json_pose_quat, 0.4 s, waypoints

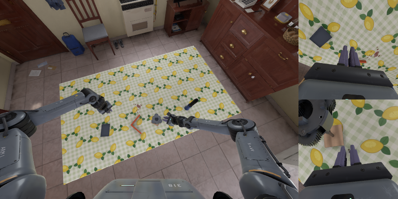R 386 -146 33, 24 51 -82, 90 -43 0, 16. L 429 331 173, -1 0 -100, 71 -70 0, 9. Base. Head 0 69. Camera 216 0 984, 36 0 -93, 0 -100 0
{"right": {"position": [0.386, -0.146, 0.033], "rotation": [0.160, -0.807, -0.509, -0.252], "gripper": 0.016}, "left": {"position": [0.429, 0.331, 0.173], "rotation": [0.000, 0.923, 0.384, -0.004], "gripper": 0.009}, "base": [0.000, 0.000, 0.000], "head": [0.000, 1.200]}

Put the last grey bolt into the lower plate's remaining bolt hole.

{"right": {"position": [0.391, -0.136, 0.019], "rotation": [0.160, -0.808, -0.509, -0.252]}, "left": {"rotation": [0.000, 0.923, 0.384, -0.005], "gripper": 0.010}, "head": [-0.002, 1.200]}
